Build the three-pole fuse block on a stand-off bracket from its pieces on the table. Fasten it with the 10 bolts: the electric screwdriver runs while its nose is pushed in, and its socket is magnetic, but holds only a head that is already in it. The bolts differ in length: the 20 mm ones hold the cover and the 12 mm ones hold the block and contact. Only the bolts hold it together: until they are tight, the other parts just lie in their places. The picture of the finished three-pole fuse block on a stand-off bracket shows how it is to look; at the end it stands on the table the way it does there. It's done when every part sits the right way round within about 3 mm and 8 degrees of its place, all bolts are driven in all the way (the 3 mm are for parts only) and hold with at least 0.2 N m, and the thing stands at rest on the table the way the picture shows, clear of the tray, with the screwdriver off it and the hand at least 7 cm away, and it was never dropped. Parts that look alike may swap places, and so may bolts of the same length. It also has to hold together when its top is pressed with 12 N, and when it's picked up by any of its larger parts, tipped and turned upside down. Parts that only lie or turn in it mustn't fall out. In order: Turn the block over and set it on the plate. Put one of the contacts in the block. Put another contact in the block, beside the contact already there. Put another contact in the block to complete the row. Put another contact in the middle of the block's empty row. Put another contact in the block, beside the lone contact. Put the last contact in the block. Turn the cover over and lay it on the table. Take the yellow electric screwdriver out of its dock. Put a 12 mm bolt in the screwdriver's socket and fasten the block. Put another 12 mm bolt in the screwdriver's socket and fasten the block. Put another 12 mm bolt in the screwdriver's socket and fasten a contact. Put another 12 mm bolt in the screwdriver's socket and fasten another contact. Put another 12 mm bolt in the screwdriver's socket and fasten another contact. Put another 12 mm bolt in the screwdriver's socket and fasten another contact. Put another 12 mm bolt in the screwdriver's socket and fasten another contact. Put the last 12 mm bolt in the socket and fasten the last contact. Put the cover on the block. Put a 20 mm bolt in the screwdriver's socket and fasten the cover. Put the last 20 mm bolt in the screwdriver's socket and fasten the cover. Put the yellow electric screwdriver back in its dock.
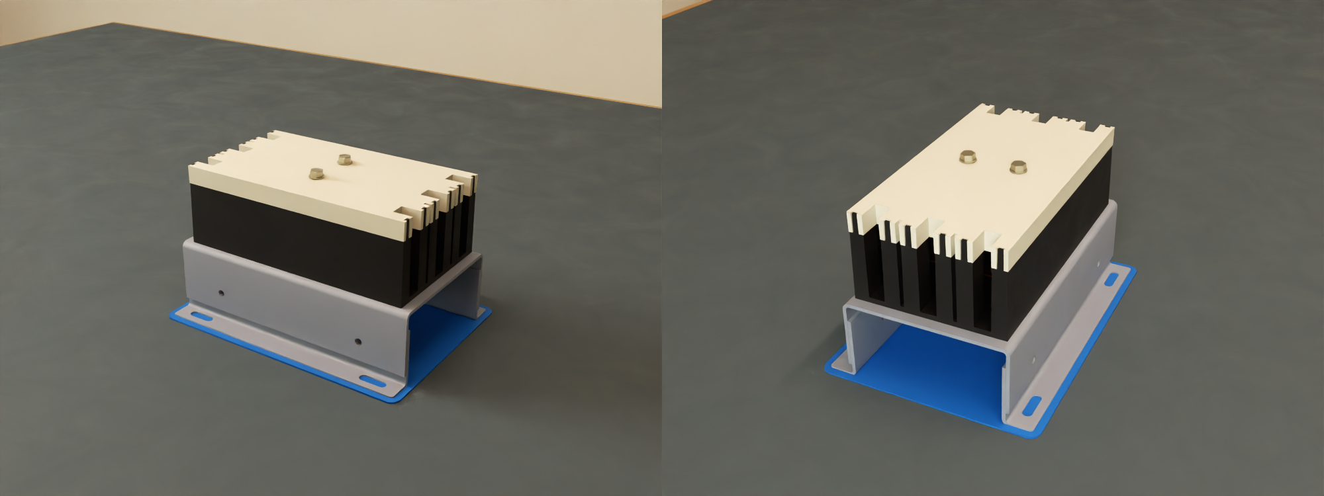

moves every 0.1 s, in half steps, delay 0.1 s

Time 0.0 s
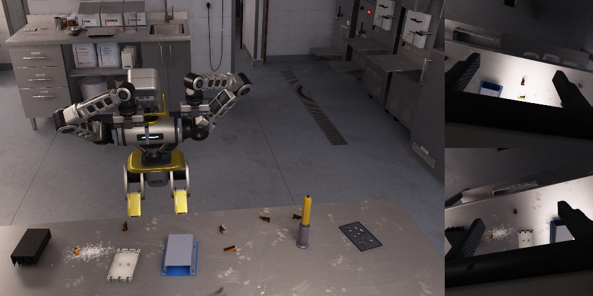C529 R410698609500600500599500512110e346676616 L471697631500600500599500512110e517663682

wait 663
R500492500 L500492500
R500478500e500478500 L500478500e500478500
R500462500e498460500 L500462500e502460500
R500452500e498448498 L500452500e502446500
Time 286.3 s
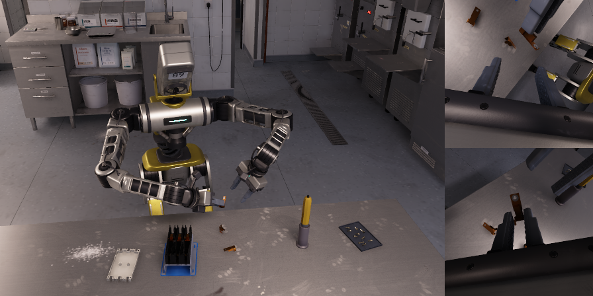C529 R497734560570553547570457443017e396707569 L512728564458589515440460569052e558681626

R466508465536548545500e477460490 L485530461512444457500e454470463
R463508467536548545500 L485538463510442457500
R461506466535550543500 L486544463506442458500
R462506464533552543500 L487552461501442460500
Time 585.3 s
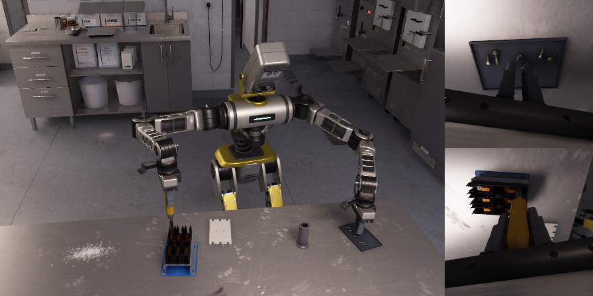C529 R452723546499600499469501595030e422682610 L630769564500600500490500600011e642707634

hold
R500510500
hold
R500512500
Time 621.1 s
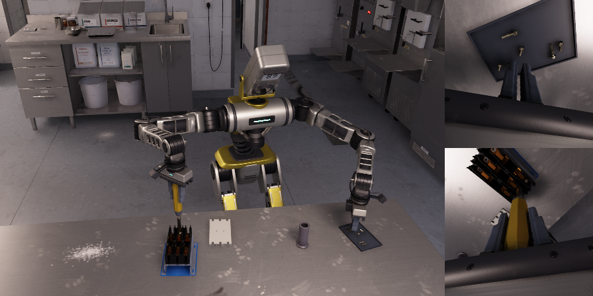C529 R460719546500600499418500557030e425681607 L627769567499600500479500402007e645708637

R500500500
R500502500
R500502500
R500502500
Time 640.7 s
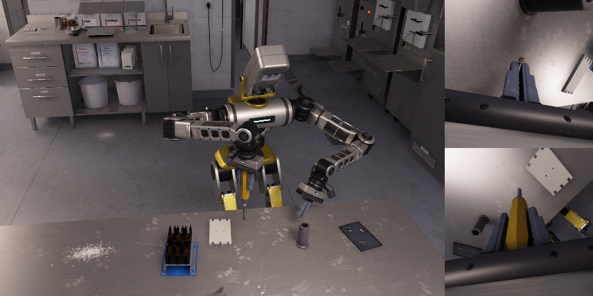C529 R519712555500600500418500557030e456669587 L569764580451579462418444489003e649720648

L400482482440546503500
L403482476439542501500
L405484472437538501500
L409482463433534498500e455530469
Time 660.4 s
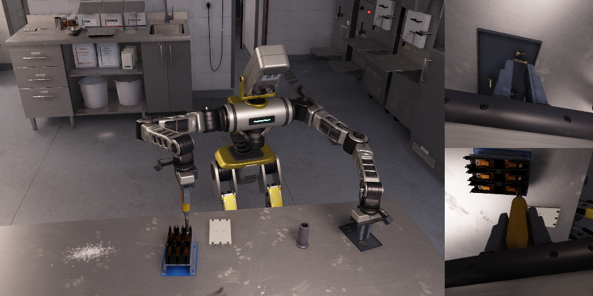C529 R466719546500600500470500595030e427680605 L632769555500600500406500467018e635706626

R500498500
hold
R500502500
hold
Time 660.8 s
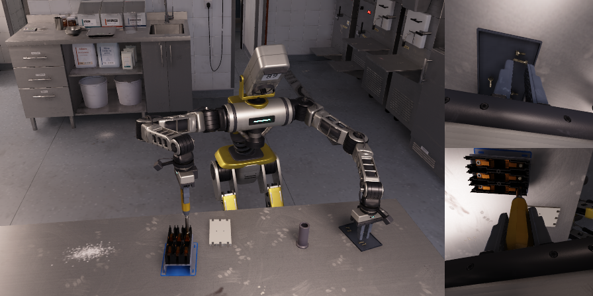C529 R466719546500600500470500595030e427680605 L632769555500600500406500467018e635706626

R500502502
hold
R500502500
hold
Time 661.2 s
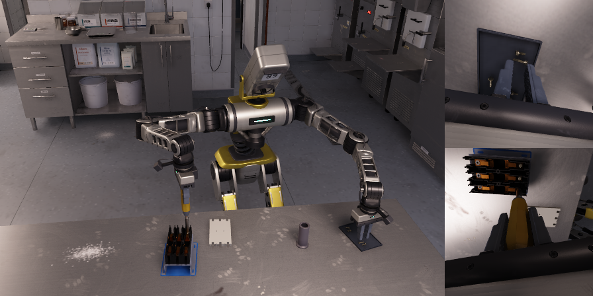C529 R466720546500600500470500595030e427680605 L632769555500600500406500467018e635706626

R500500500
R500502502
hold
R500498500
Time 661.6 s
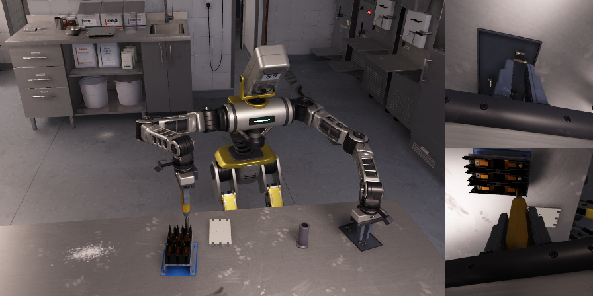C529 R466720546500600500470500595030e427680605 L632769555500600500406500467018e635706626

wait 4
R502500500
R502502502
R502504502
R500504500
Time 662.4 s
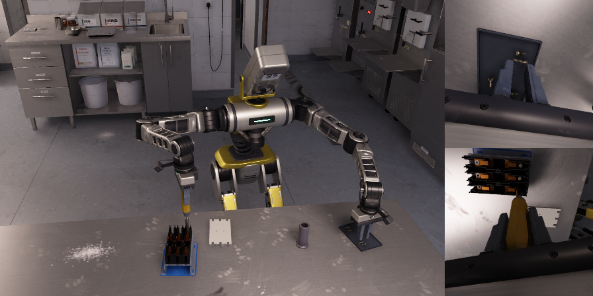C529 R467720546500600500469500595030e427680605 L632769555500600500406500467018e635706626

hold
R500500498
hold
R500500498
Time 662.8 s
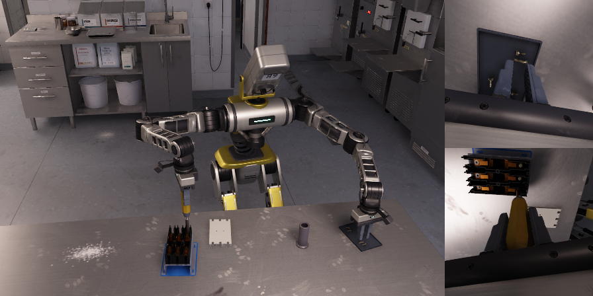C529 R467721546500600500470500595030e427680605 L632769555500600500406500467018e635706626

R501500496
hold
hold
hold
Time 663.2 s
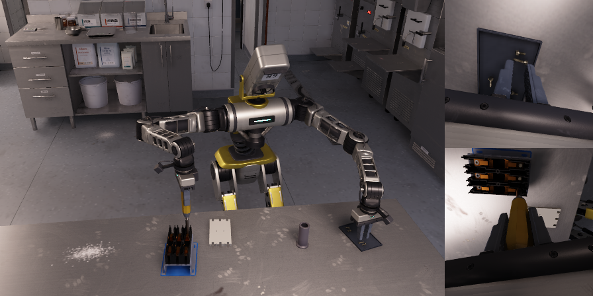C529 R467721546499600501469499595030e427680604 L632769555500600500406500467018e635706626

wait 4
R500504500
R500506500
R500508500
R498510500
hold
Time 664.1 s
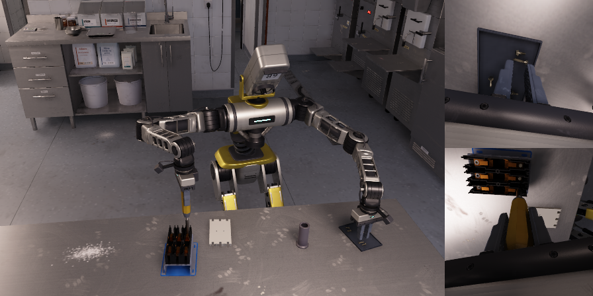C529 R467721546499600500469500595030e427680604 L632769555500600500406500467018e635706626

R500508500
R500510500
hold
hold
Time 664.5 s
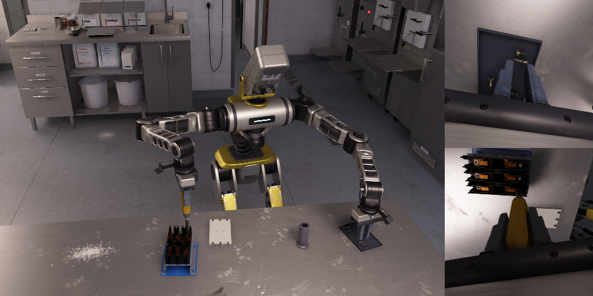C529 R467722546500600500470500595030e427681605 L632769555500600500406500467018e635706626

R500510498
hold
hold
R498510500
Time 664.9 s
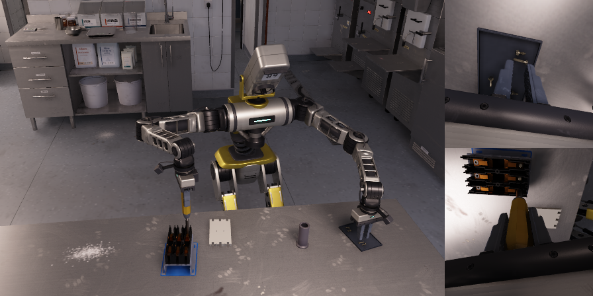C529 R467722546499600500469500595030e427681604 L632769555500600500406500467018e635706626

hold
hold
R500510498
hold
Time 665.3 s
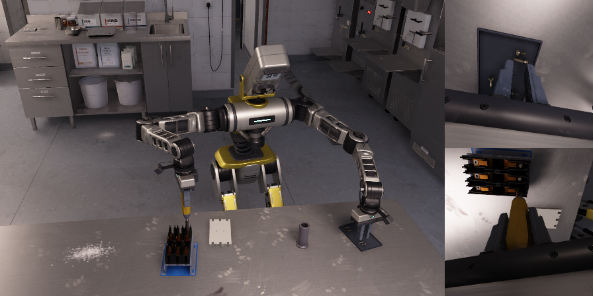C529 R467722546500600500469500595030e427681605 L632769555500600500406500467018e635706626

R500510500
R500510500
hold
R498510498
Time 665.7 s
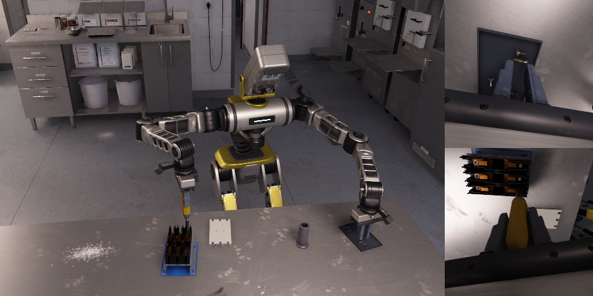C529 R467723546500600500470500595030e427681605 L632769555500600500406500467018e635706626

hold
hold
R500510500
hold
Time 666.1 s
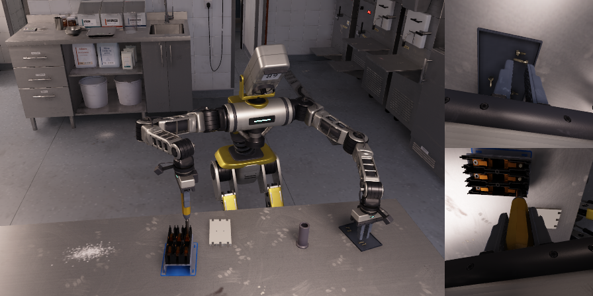C529 R467723546500600500469500595030e427681605 L632769555500600500406500467018e635706626

hold
R498512498
hold
hold
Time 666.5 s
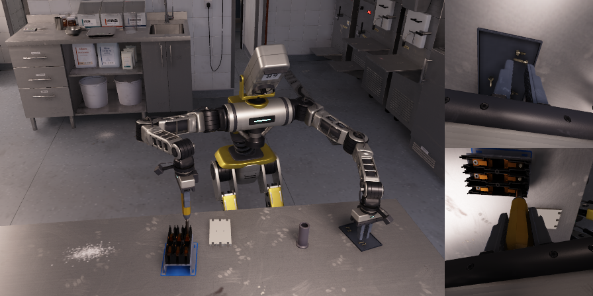C529 R467723546500600500468500595030e427681605 L632769555500600500406500467018e635706626

hold
hold
hold
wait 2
Re503580484
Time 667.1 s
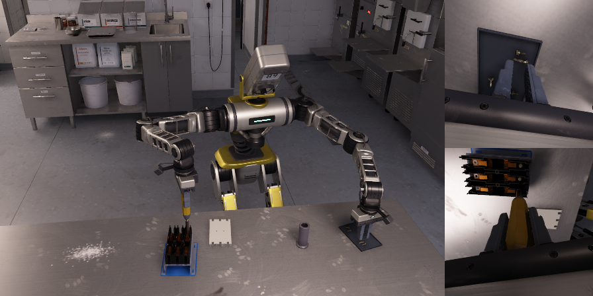C529 R467723546500600500469500595030e427681605 L632769555500600500406500467018e635706626

hold
R496504499
R496496499
R498494498
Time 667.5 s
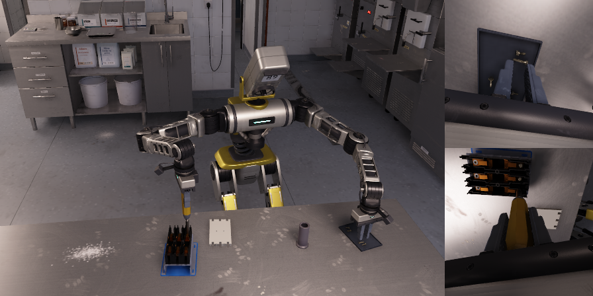C529 R467722546500600500469500595030e428690602 L632769555500600500406500467018e635707626

hold
L500502500
hold
hold
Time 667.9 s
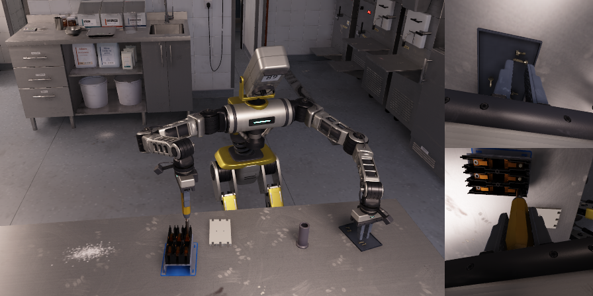C529 R467722546500600501469499595030e428690602 L632769555500600500406500467018e635707626

hold
R500504500
R500506500
R498510498
R498510498
hold
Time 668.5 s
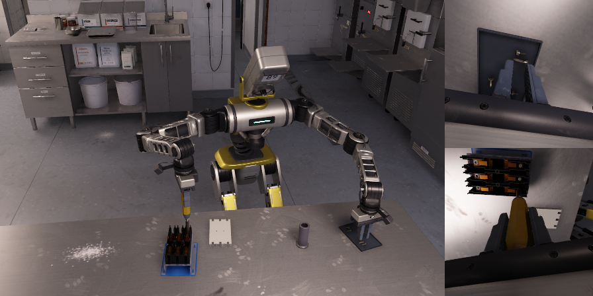C529 R467723546500600500469500595030e428691602 L632769555500600500406500467018e635707626

R500508498
R498510498
hold
R498510498
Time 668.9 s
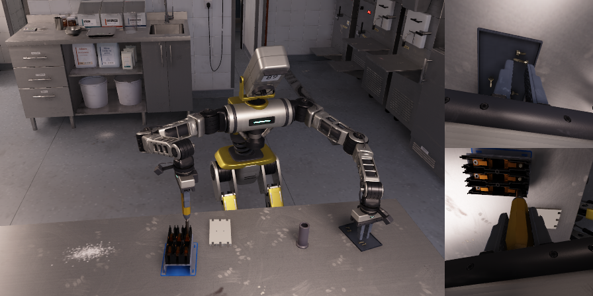C529 R467723546500600500469500595030e428691602 L632769555500600500406500467018e635707626

hold
R500510498
hold
hold
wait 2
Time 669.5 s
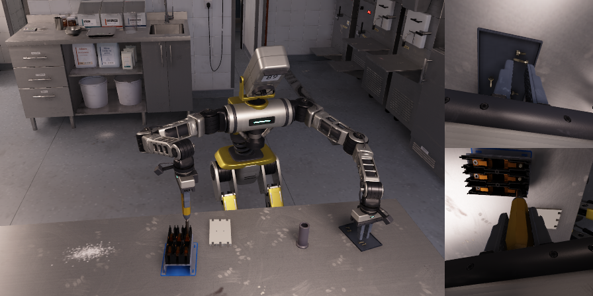C529 R467723546500600500469500595030e428691602 L632769555500600500406500467018e635707626

hold
Re503526496
hold
R498510498
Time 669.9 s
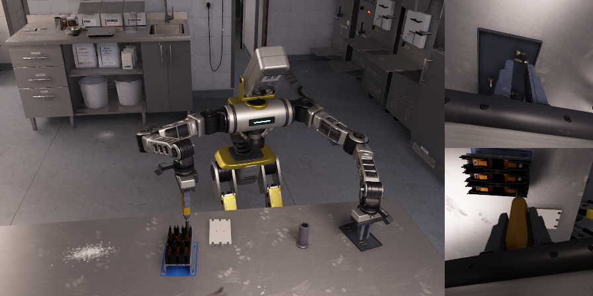C529 R467723546500600500469500595030e428694601 L632769555500600500406500467018e635709627

hold
hold
hold
hold
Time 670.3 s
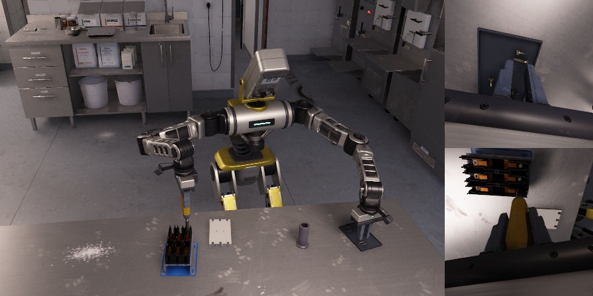C529 R467723546500600500469500595030e428694602 L632769555500600500406500467018e635708627

hold
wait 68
R500506498 L501502496
R500486498 L505514485
R498464498 L509526475500498500500
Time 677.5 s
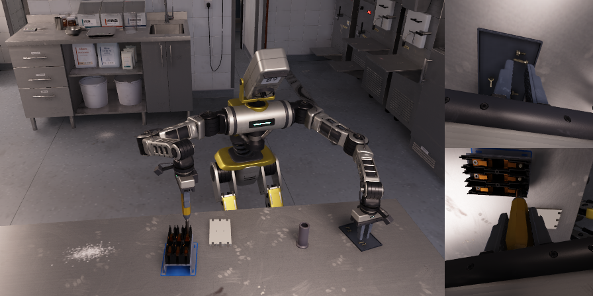C529 R467723546500600500470500595030e429693601 L632769554500600500406500467018e634709625

R498454498e505474497 L508528479
R500452502 L504520491
R502464502e504474499 L502514498498500498500
R502478500 L500512500
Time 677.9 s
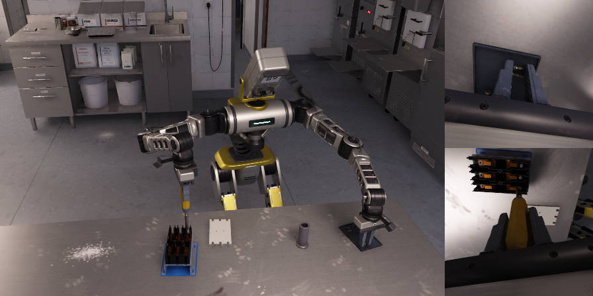C529 R466714546500600500470500595030e430688600 L633775551500600500406500466018e628710622

R502484500 L500506500
R502490500e502488502
hold
R500496500
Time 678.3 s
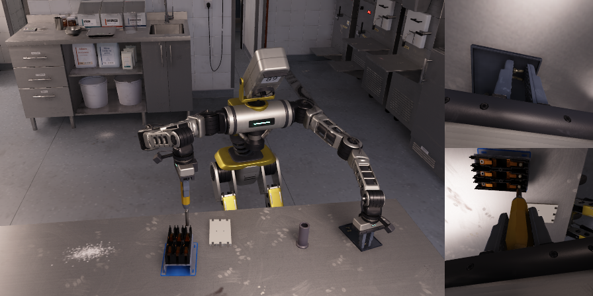C529 R467712546500600500470500595030e430686601 L633776551501600500406500466018e629711622

hold
L500502500500500500482
hold
hold
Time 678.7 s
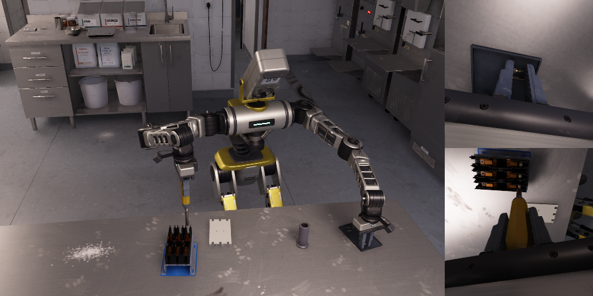C529 R467711546500600500470500595030e430686601 L633776551500600500406500466016e629711622

hold
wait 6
L502498502
L502488511
L501480518
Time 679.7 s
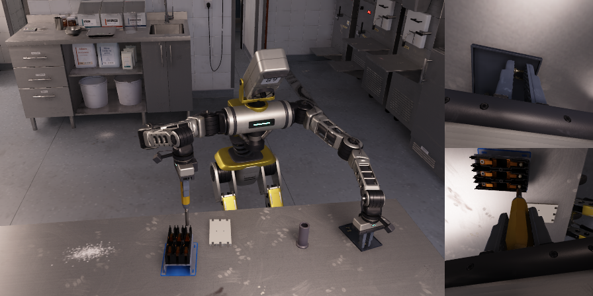C529 R467711546500600500470500595030e430686601 L633775551501600500406500466016e629711622

L500484533
L499496540
L500502545
L499504536
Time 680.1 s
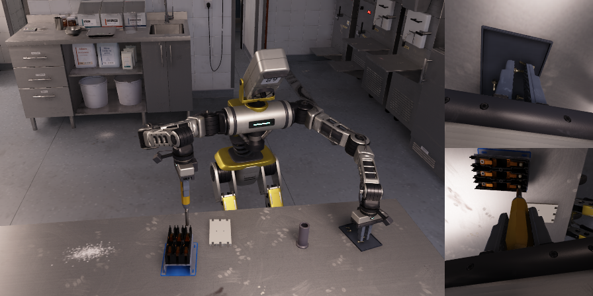C529 R467711546500600500470500595030e430686601 L633773559501600499406501466016e640710631

L502510525
L502514513
L501512504
L500508500
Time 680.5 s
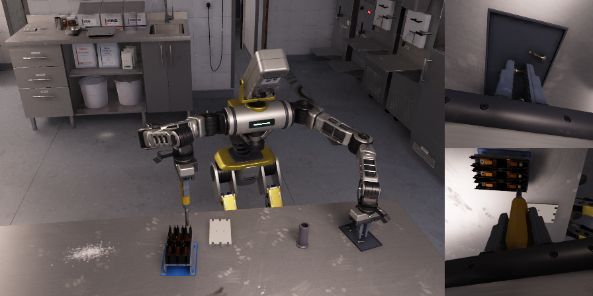C529 R467711546500600500470500595030e430686601 L634775563500600500406500466016e643711634

hold
L500500500500500500515
L502500500500500500503
hold
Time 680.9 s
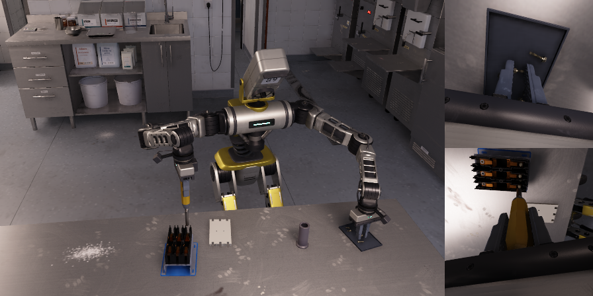C529 R467711546500600500469500595030e430686601 L634776563500600500406500466018e643711634

hold
L500500500
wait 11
L500490500500490500500
L498476500500476500490
L496476499500454500500
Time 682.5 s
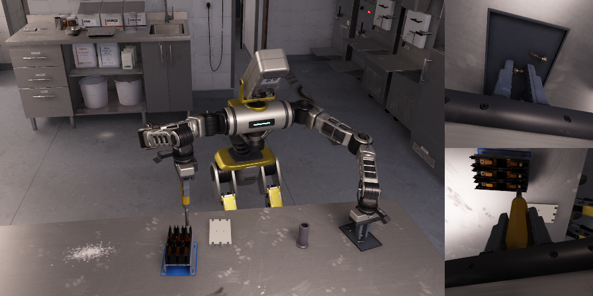C529 R467711546500600500470500595030e430686601 L634774563500600500408500461019e643710634

L494486499500434502500
L494494499500424502500
L494496499500420500500
L492496499500420500500
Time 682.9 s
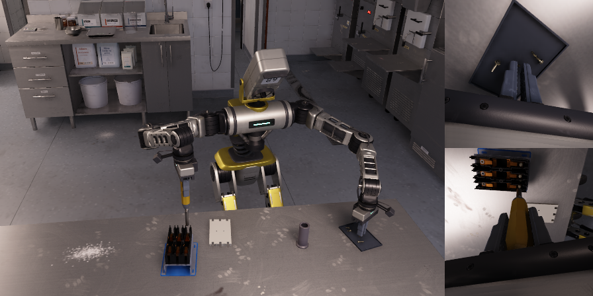C529 R467711546500600500470500595030e430686601 L633771562500600500437500422007e643710634

L492496501500420500500
L492496501500422500500
L492496499500426500500
L492494499500434500500
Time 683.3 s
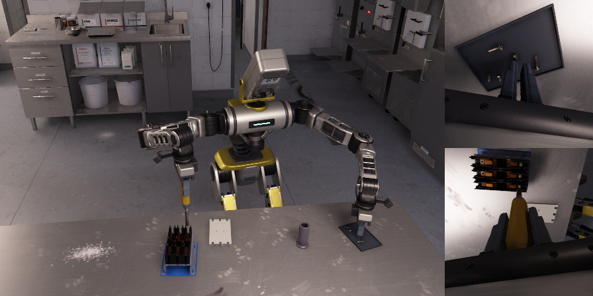C529 R467711546500600500470500595030e430686601 L631770562500600500490500400007e642711634

L494494499500444500500
L496496499500456500500
L498498500500466500500
L500498502500480500500
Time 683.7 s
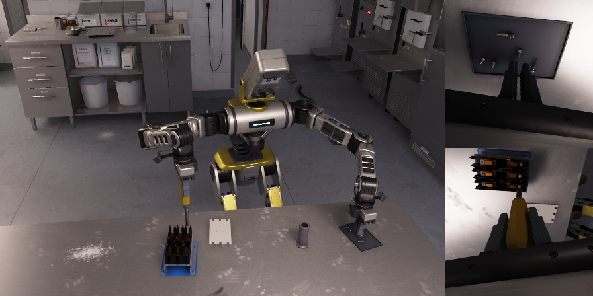C529 R467711546500600500470500595030e430686601 L630769562500600500529500404007e642711633

hold
L500500500
hold
L500500500
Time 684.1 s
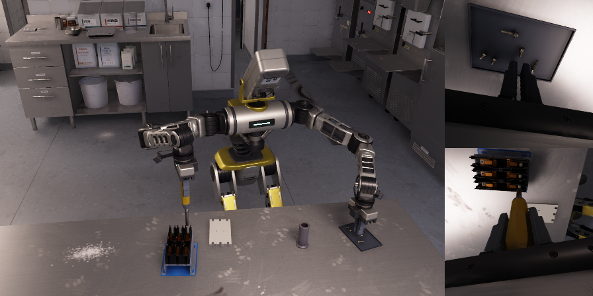C529 R467711546500600500470500595030e430686601 L630769562500600500534500406007e642711633

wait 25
R504496501
R522486504e507486495 L506512501500498500500
R543474508e516468491 L512526502500496502500
R567464512e527454489 L511530504
